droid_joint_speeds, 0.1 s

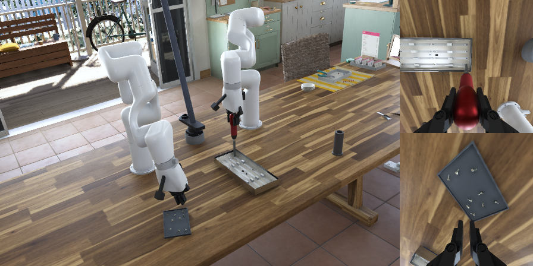R joints -14 0 6 146 23 29 34, 471 -364 84, 15 17 -98, -86 -47 -21, 11. L joints 31 -21 19 140 9 60 -49, 283 44 211, -1 -1 -100, -100 6 1, 35. Camera 1476 -857 920, -76 46 -46, 55 83 -8

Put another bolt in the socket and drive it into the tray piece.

[-0.05, 0.05, -0.06, -0.13, -0.35, 0.16, -1.10, 0.88, 0.02, -0.07, -0.01, 0.06, 0.02, 0.01, -0.01, 1.00]
